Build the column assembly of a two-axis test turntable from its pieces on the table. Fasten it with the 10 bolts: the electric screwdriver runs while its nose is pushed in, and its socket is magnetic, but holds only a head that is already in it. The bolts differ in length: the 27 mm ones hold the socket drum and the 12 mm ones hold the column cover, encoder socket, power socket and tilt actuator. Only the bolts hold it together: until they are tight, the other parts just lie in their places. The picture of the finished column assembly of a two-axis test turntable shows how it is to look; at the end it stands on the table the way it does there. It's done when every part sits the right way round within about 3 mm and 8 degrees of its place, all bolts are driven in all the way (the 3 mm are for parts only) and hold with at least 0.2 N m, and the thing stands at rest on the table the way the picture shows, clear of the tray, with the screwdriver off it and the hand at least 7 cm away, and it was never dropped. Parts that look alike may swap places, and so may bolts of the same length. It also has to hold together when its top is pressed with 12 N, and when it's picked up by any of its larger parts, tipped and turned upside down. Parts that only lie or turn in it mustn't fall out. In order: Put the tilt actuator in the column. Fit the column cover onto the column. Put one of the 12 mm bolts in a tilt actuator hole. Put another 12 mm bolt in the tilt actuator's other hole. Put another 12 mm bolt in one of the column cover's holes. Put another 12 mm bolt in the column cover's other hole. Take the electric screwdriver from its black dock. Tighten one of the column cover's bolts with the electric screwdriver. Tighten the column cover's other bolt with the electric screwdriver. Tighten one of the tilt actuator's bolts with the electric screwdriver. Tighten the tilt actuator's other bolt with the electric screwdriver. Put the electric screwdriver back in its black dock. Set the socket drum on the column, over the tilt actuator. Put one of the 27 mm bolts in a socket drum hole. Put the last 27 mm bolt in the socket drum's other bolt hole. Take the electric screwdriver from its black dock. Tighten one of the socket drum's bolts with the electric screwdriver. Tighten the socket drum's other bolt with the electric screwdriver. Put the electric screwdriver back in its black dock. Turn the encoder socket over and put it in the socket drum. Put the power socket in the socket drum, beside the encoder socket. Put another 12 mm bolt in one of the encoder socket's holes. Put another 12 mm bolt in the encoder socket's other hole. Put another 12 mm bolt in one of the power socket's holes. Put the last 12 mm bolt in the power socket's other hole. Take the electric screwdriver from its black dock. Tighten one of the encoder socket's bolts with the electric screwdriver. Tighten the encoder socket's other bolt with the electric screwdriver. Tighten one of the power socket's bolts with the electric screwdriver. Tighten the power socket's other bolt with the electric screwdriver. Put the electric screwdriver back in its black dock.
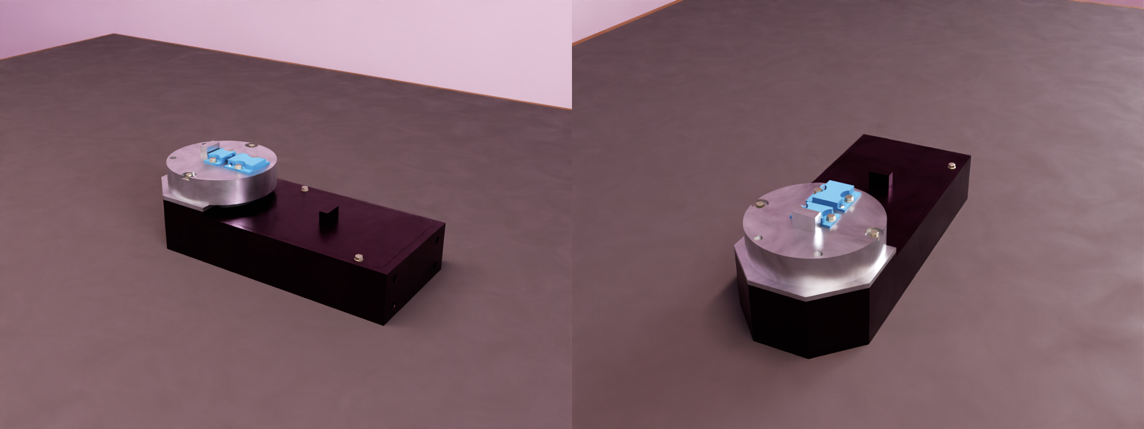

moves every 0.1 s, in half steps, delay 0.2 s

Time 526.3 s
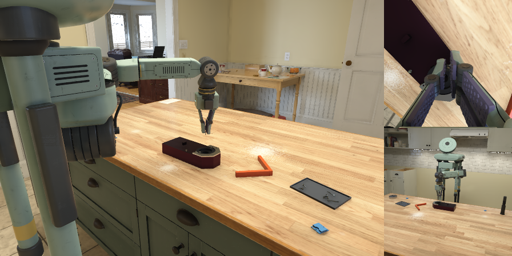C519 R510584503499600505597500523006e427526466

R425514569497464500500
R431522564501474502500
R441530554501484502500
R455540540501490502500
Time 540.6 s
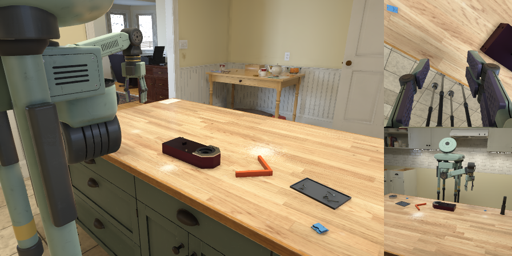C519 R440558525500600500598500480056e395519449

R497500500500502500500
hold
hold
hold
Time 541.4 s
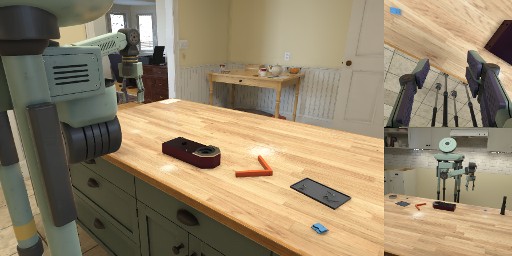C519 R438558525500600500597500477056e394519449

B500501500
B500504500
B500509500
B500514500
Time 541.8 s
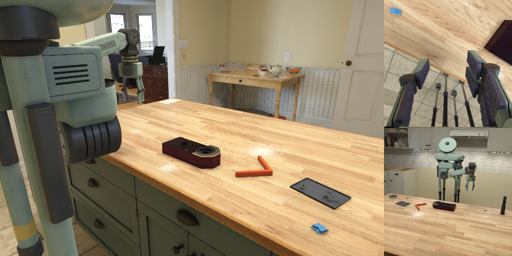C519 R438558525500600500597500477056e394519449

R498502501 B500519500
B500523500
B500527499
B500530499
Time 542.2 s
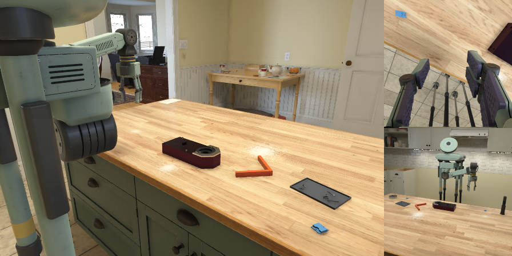C519 R434558528500600500597500477056e390519452

B500534500
B499537500
B499539500
B500541499
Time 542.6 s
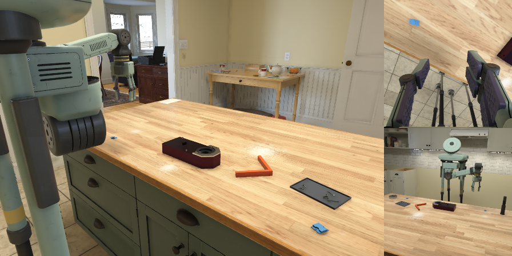C519 R423558538500600500597500477056e378519463

B500543499
B500545499
B500545500
B500545500
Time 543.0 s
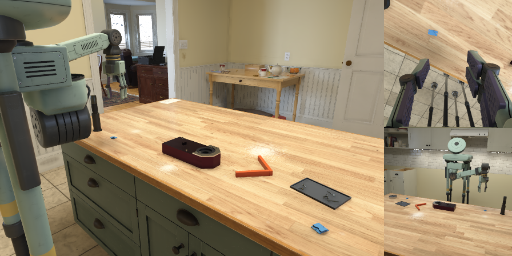C519 R411558550500600500597500477056e365519476

B500544500
B499544499
B499544499
B500541500
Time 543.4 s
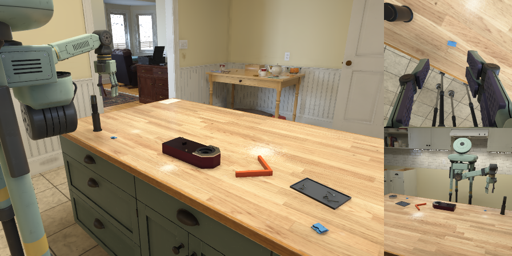C519 R399558561500600500597500477056e355519485

B500539500
B500536500
B500534499
B500530500
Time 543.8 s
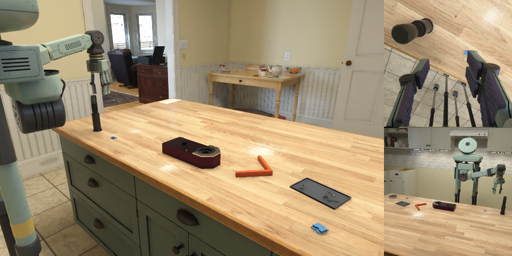C519 R386558573500600500597500477056e342519497

B500525500
B500522500
B500517499
B500513500
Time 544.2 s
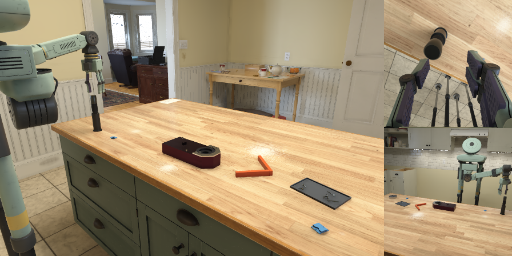C519 R375558582500600500597500477056e331519507

B500509500
hold
hold
hold
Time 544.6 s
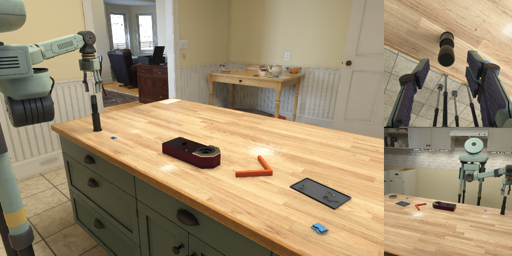C519 R372558586500600500597500477056e328519510

hold
hold
hold
hold
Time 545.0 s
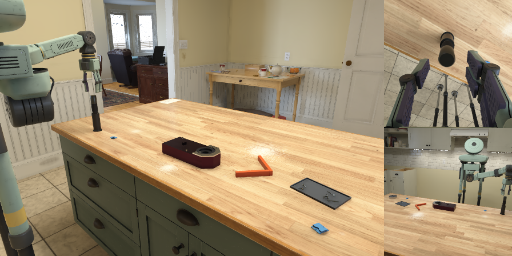C519 R372558586500600500597500477056e328519510

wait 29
R500502500
R499508498
R499516498
R499518498500498500500
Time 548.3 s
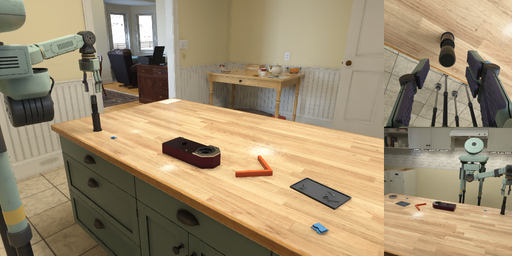C519 R372558586500600500597500477056e328519510

R499524498
R499534498
R499540498
R500540500
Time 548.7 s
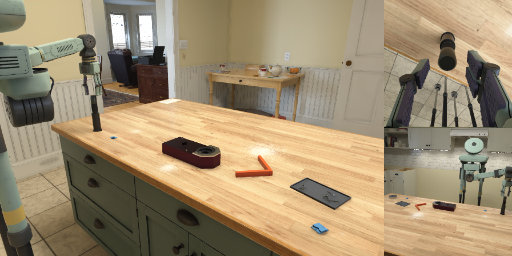C519 R372563585500600500597500477056e327521510

R500532500
R500524500
R500518500
hold
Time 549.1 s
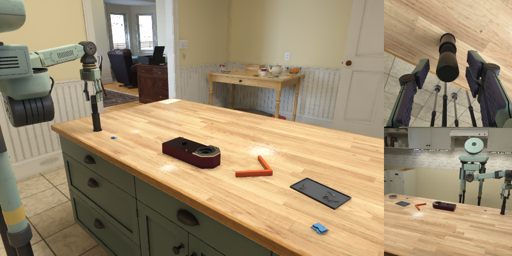C519 R372571585500600500597500478056e325526509

hold
R500500500500500500460
R500500500500500500460
R500500500500500500460
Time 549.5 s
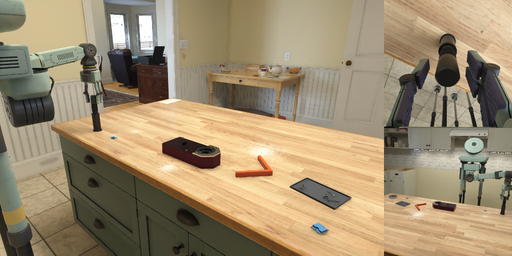C519 R372572585500600500597500477056e325526509

R500500500500500500460
R500500500500500500463
hold
hold
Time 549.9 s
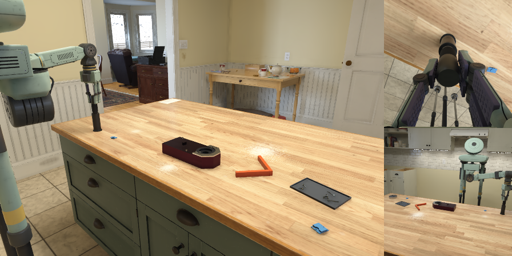C519 R372572585500600500597500478030e325526509

hold
hold
hold
hold
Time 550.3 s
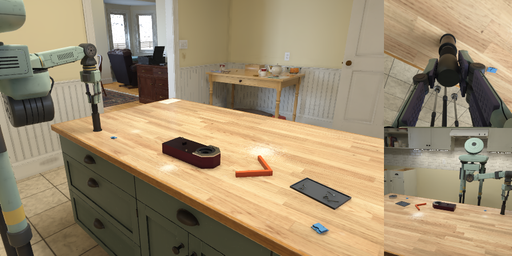C519 R372572585500600500597500478030e325526509

hold
hold
hold
hold
hold
hold
hold
R500500500
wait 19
R500498500
R500488500
R500478500
R500470500
R500466500
R502458499
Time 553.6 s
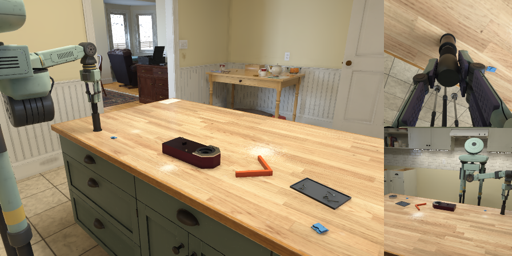C519 R372570585500600500597500478030e325524509

R502448499
R500436500
R500426500
R506418495
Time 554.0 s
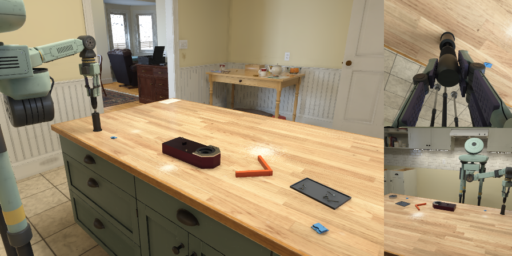C519 R372560585500600500597500477030e327519509

R519416488
R546430474
R571450461
R585464453
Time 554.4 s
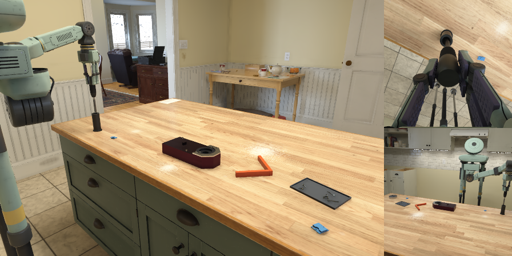C519 R373546584500600500597500478030e331513509

R588468451
R589472448
R588478446
R588482446
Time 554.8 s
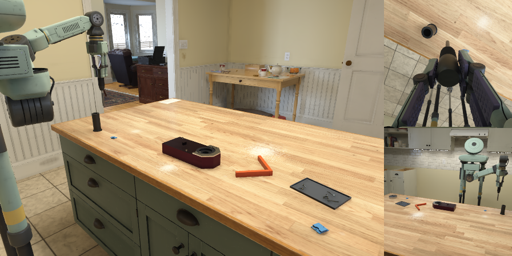C519 R390537575500600500597501478030e336507510

R590484447
R591484451
R591486454
R594492451
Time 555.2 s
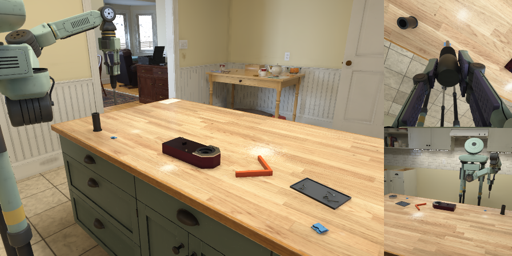C519 R409533564500600500597500478030e342503511

R591496451
R588500451
R588502451
R590506449e559500517
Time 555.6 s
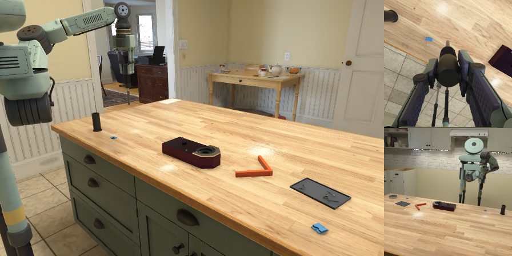C519 R430531552500600500597500478030e355499514

R588510451e562520527
R589516448
R586524450
R585532453
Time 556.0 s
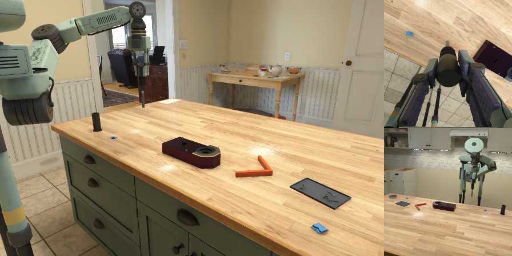C519 R447533543500600500597500478030e365500517

R585538456e567516511
R582544456
R579546455
R576548458
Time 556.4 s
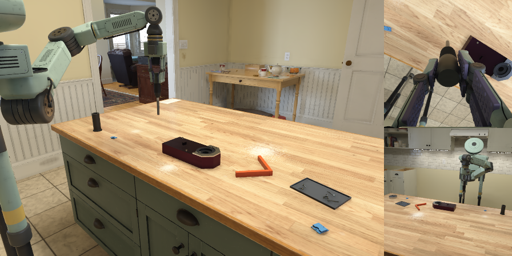C519 R465539533500600500597501478030e379502520

R571546464
R559540469
R547530473
R531522481
